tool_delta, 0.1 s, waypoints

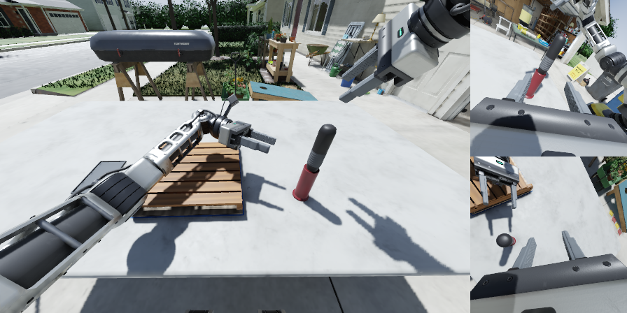R 246 104 364, -26 79 56, 31 -48 82, 52. L 88 247 347, 89 8 -45, -41 -29 -86, 66. Base. Head 0 40. Camera 405, 0 64 77, 100 0 0

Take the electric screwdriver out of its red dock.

R500499500500500500500 L504497511498503510500 B500500501 E501500
